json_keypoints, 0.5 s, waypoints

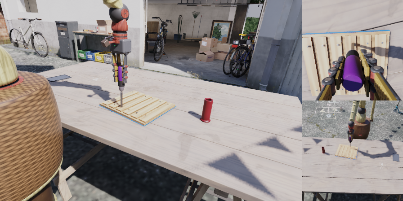R 475 -167 170, 0 0 -100, 19 98 0, 30. Base. Camera -214 -667 437, 82 40 -41, 46 -89 4
{"arm": {"points": [474.9, -167.0, 290.1, 470.2, -191.5, 170.1, 479.8, -142.9, 170.0]}, "base": [0.0, 0.0, 0.000]}

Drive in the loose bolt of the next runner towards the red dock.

{"arm": {"points": [474.1, -166.5, 285.5, 472.1, -176.7, 165.6, 476.0, -157.1, 165.5]}}
